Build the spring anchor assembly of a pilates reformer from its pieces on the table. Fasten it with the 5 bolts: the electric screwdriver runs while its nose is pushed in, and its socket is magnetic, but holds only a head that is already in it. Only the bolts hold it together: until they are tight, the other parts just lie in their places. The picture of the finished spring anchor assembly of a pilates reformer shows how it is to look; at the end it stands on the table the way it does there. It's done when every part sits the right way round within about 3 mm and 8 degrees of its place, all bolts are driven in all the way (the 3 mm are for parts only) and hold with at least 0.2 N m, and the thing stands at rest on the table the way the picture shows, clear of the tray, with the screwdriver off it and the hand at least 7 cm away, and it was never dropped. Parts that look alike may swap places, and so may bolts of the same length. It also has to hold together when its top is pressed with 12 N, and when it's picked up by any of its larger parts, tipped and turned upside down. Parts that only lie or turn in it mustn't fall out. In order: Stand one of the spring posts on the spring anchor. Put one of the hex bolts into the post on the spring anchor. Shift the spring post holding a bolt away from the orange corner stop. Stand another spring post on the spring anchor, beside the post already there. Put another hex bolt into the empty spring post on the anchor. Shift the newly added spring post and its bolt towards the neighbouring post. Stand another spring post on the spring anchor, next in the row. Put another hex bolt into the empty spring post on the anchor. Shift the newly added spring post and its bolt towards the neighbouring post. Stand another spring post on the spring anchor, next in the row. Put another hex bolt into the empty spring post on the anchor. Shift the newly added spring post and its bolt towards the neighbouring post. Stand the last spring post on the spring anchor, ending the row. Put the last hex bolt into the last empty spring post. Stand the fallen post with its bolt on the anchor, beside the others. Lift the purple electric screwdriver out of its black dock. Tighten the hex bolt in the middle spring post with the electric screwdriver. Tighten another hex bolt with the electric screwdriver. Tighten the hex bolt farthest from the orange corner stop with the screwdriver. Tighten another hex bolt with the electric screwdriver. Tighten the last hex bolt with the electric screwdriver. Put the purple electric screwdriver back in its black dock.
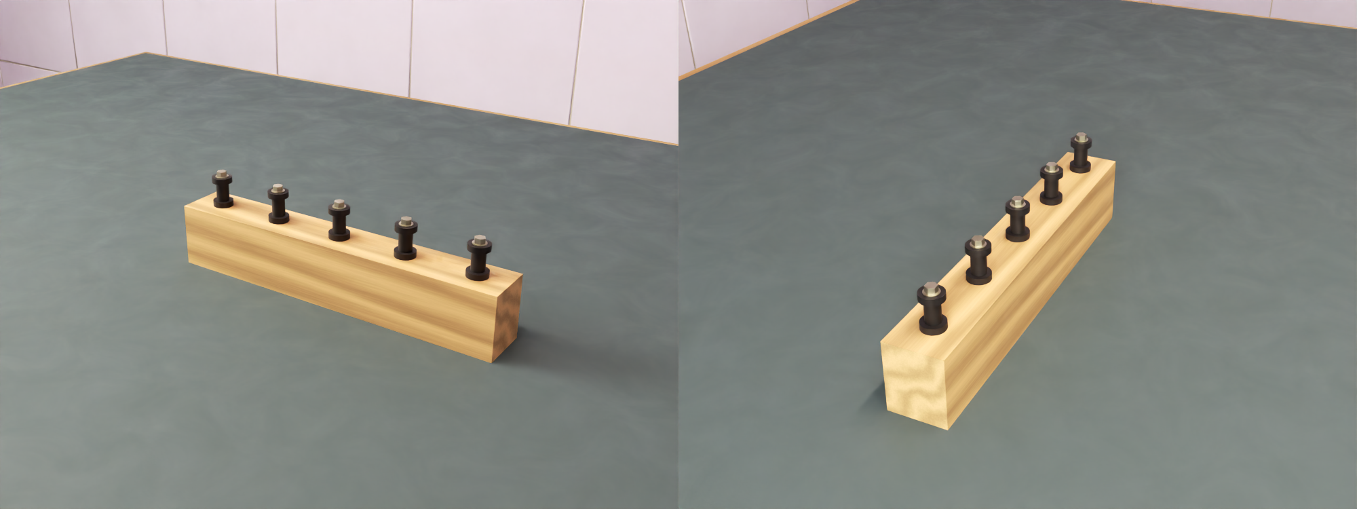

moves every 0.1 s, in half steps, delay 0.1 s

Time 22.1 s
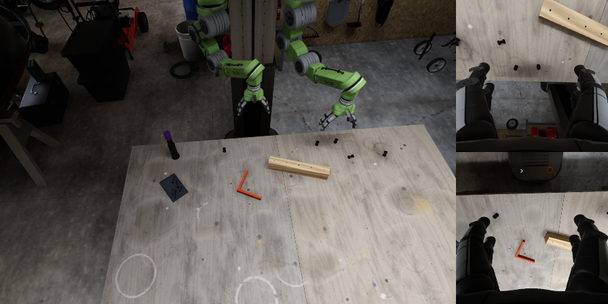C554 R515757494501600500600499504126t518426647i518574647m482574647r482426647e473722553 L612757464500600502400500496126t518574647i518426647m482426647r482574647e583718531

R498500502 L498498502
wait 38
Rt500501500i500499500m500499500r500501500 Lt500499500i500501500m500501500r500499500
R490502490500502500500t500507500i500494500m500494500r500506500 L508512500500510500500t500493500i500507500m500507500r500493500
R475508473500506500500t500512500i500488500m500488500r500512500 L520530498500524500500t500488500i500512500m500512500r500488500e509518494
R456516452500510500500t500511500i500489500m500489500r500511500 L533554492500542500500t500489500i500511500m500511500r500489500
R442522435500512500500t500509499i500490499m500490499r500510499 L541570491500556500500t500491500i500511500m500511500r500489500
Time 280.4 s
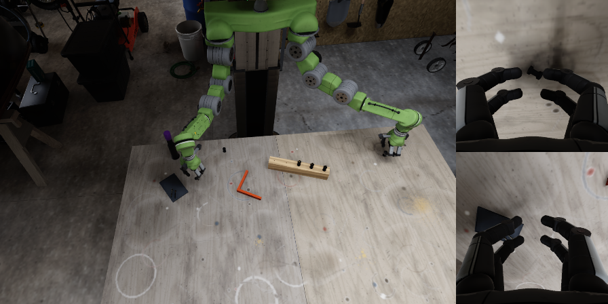C554 R437787423500600500589499453028t518478647i518522647m482522647r482478647e462743495 L691810461501600500513500599028t518522630i518478631m482478631r482522631e630745507

L502498508500570500500
L502498508500570500500
L502498508500570500500
L502498508500572500500
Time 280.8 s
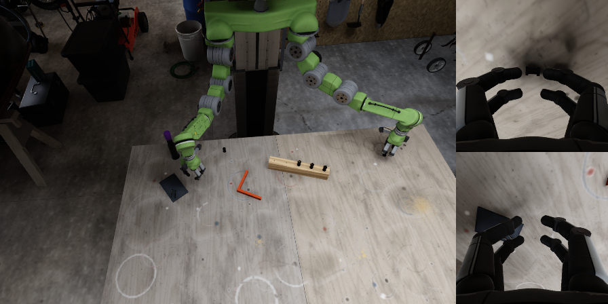C554 R437787423500600500589499453028t518478647i518522647m482522647r482478647e462743495 L692810462501600500559500581028t518522630i518478631m482478631r482522631e631746507

L501498506500572498500
L501498506500570498500
L502496508500570500500
L502496508500570500500
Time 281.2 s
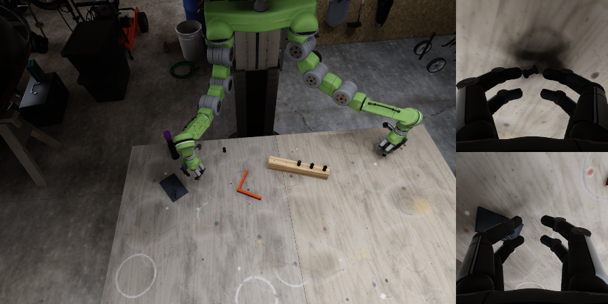C554 R437787423500600500589499453028t518478647i518522647m482522647r482478647e462743495 L694810463501600499591500542028t518522630i518478631m482478631r482522631e631748508

L501498506500568500500
L501498506500564500500
L501500506500554500500
L499504506500538500500
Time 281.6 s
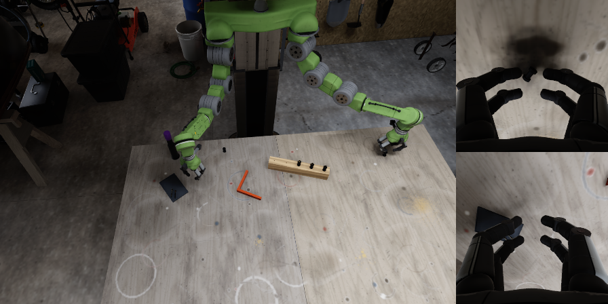C554 R437787423500600500589499453028t518478647i518522647m482522647r482478647e462743495 L695810463499600499600500496028t518522630i518478631m482478631r482522631e632749508

L499506504500524500500
hold
hold
L498498500500500498500
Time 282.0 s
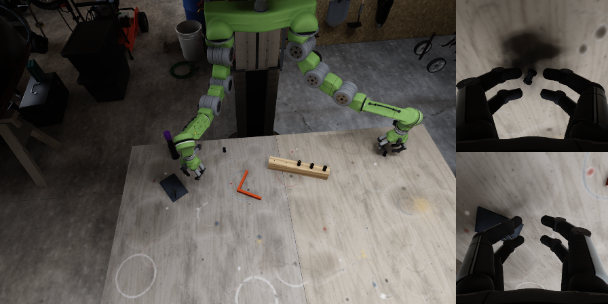C554 R437787423500600500589499453028t518478647i518522647m482522647r482478647e462743495 L695812463499600500598501481028t518522630i518478631m482478631r482522631e632749508

hold
hold
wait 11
L498498502500504500500t500499500i500501500m500501500r500499500
L499504504500516500500
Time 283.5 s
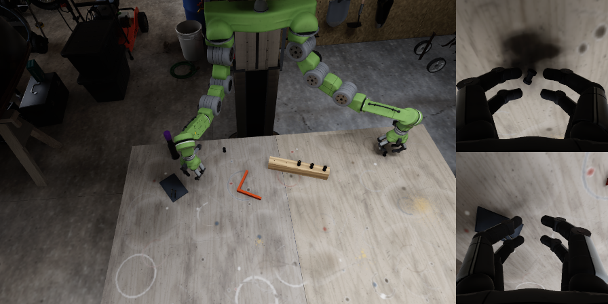C554 R437787423500600500589499453028t518478647i518522647m482522647r482478647e462743495 L695812463500600500598500481028t518522630i518478631m482478631r482522631e632750508

L501510506500532500500
L502518508500546500500
L502522508500550500500i500501500m500501500r500499500
L502528508498542500500t500498499i500504498m500504498r500496498
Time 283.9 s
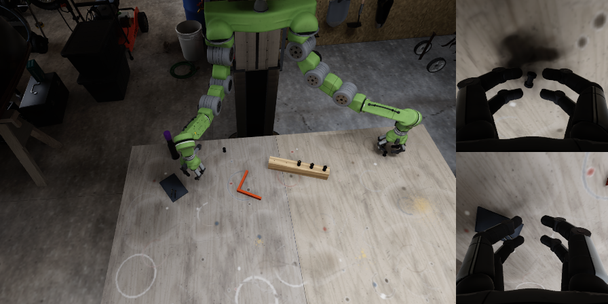C554 R437787423500600500589499453028t518478647i518522647m482522647r482478647e462743495 L696814463499600500592501461026t518521630i518479631m482479630r482521631e632750508

L501532506498528500500t500495498i500508497m500507497r500492497
L499530504t500499500i500500501m500500501r500501500
L498522502t500501501r500503501
L498510502500500498500i500496502m500497502r500504502
